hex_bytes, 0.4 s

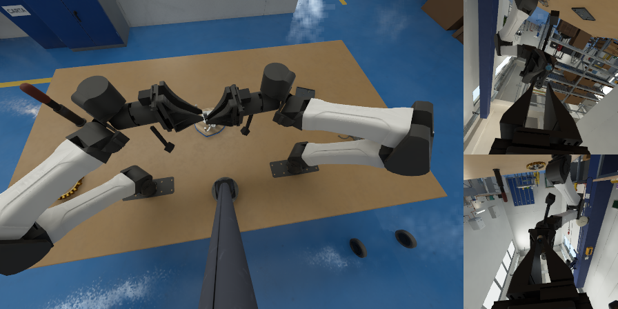R -66 382 269, -97 0 -22, 22 9 -97, 11. L -90 350 262, 97 -1 23, -23 16 96, 24. Camera 621, 0 92 39, 100 0 0

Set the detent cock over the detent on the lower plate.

800800800800800800FD581880B87B7FC80C7F2AEB
